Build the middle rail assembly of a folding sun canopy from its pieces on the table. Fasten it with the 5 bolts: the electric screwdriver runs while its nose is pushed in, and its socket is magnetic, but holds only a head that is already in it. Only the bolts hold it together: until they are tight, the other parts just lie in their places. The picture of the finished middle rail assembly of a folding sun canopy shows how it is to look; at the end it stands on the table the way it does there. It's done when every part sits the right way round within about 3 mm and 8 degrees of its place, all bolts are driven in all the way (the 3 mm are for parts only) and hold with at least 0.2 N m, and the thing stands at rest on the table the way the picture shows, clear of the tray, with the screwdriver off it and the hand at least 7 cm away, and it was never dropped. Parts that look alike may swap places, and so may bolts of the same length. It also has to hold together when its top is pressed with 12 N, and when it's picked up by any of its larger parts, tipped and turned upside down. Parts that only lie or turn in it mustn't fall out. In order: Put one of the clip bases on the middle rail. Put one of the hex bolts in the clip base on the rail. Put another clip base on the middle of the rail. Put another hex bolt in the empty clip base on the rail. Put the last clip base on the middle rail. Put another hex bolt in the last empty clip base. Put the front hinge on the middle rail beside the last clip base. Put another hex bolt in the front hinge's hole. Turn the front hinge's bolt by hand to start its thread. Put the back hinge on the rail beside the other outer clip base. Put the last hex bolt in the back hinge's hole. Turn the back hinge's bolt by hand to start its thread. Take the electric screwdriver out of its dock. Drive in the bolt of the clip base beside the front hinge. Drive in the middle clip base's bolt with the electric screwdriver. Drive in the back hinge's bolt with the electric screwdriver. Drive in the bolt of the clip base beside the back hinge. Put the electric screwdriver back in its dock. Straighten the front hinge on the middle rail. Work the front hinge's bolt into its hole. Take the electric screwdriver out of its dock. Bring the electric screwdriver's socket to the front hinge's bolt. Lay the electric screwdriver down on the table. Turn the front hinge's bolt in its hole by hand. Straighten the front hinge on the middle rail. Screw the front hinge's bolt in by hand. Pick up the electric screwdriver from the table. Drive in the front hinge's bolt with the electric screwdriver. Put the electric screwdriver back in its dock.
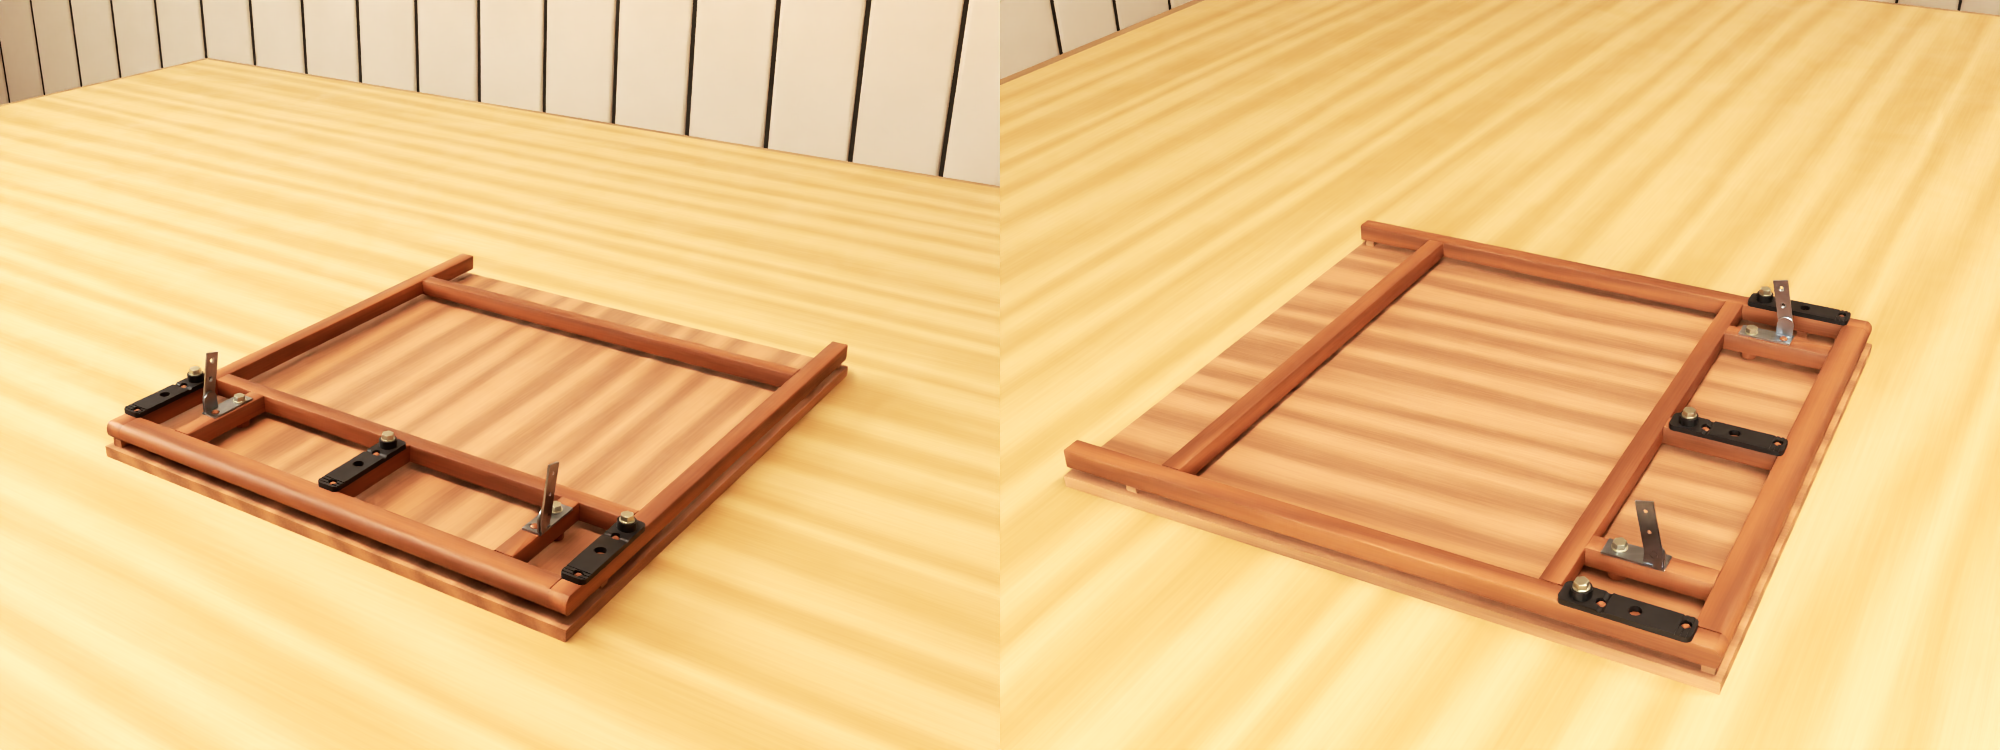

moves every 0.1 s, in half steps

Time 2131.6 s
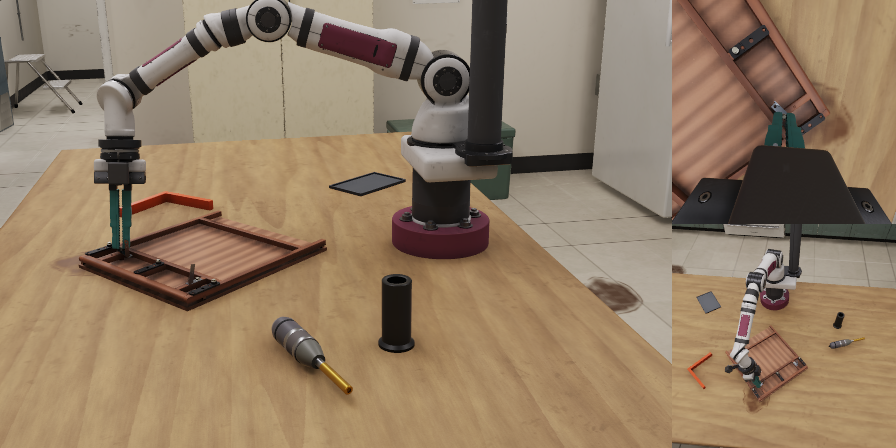C519 R409617563496597477402492483005

hold
R505526495500496498500
hold
R503526495500496498500
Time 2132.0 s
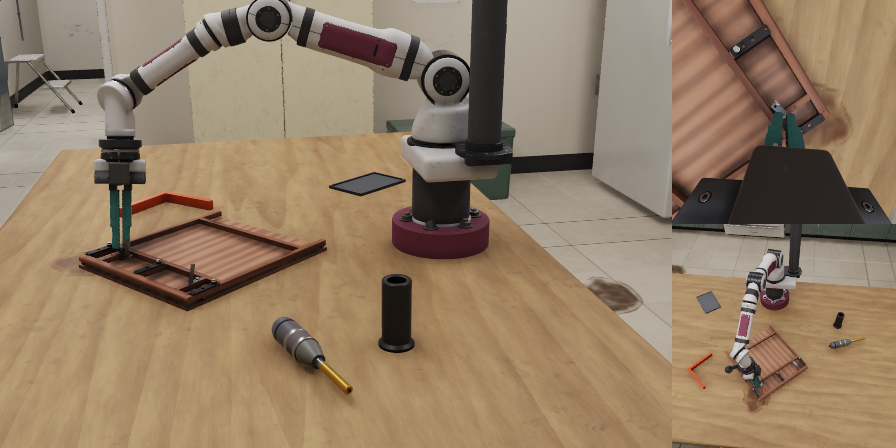C519 R409617563496597477402491482005

hold
R503526495502496500500
R503526495502494500500
hold
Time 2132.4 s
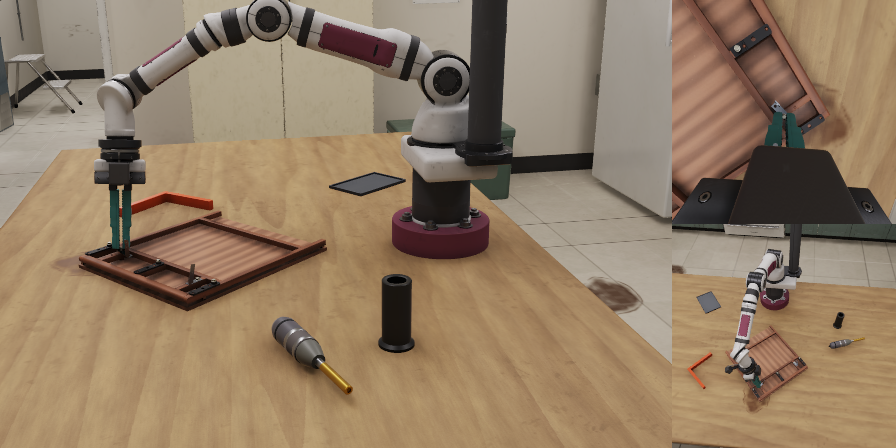C519 R409617563496597478402491480005

hold
R505524495500496500500
hold
R505524495500496500500
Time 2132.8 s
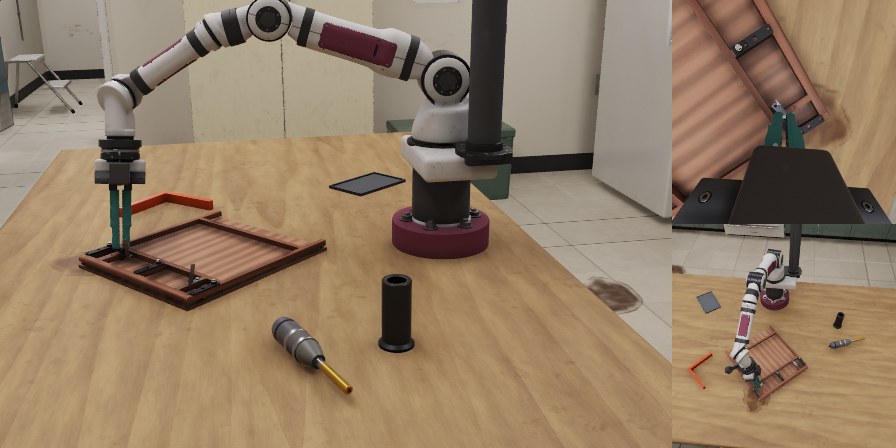C519 R409617563496597477403491479005

hold
R503526495502494498500
hold
hold
